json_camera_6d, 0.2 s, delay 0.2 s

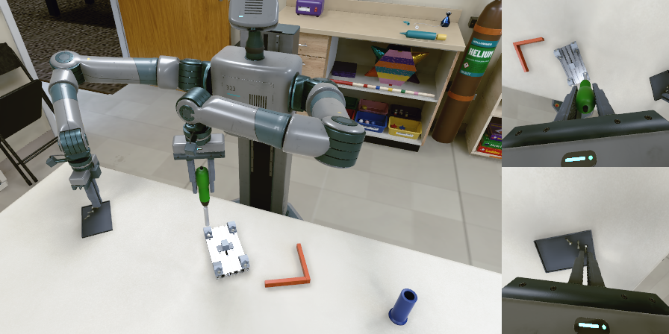R -541 124 1206, -1 77 63, -4 -63 77, 8. L -133 58 966, -1 78 63, -100 5 -8, 36. Base. Camera 889, 1 -78 -63
{"right": {"position": [-0.541, 0.124, 1.206], "rotation": [-0.999, 0.020, -0.038, -0.042, -0.634, 0.772], "gripper": 0.008}, "left": {"position": [-0.133, 0.058, 0.966], "rotation": [0.090, 0.625, -0.776, -0.996, 0.049, -0.076], "gripper": 0.036}, "base": [0.000, 0.000, 0.000]}

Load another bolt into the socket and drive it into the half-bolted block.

{"right": {"position": [-0.546, 0.131, 1.212], "rotation": [-0.994, 0.064, -0.094, -0.113, -0.632, 0.767], "gripper": 0.009}, "left": {"position": [-0.133, 0.057, 0.965], "rotation": [0.090, 0.626, -0.775, -0.996, 0.047, -0.077], "gripper": 0.026}, "base": [0.000, 0.000, 0.000]}
